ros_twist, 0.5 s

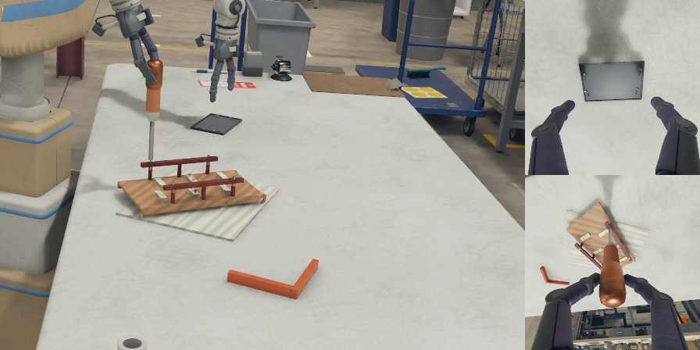R 388 -140 265, 39 10 -91, -14 99 4, 29, tips 0 -24 145, 0 22 146. L 385 384 99, 0 0 -100, 6 100 0, 114, tips 0 66 146, 0 -65 147. Base. Camera 1027 -1787 739, -21 91 -36, 96 26 9

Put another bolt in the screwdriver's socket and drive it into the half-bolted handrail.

right_twist: {linear: {x: 0.001, y: -0.004, z: 0.008}, angular: {x: 0.00, y: 0.00, z: 0.00}}
right_gripper: {position: 0.014}
right_thumb: {thumb_x: 0.000, thumb_y: 0.000, thumb_z: 0.000}
right_index: {index_x: 0.000, index_y: 0.000, index_z: 0.000}
left_twist: {linear: {x: 0.000, y: 0.000, z: 0.000}, angular: {x: 0.00, y: 0.00, z: 0.00}}
left_gripper: {position: 0.114}
left_thumb: {thumb_x: 0.000, thumb_y: 0.000, thumb_z: 0.000}
left_index: {index_x: 0.000, index_y: 0.000, index_z: 0.000}
cmd_vel: {linear: {x: 0.000, y: 0.000}, angular: {z: 0.000}}
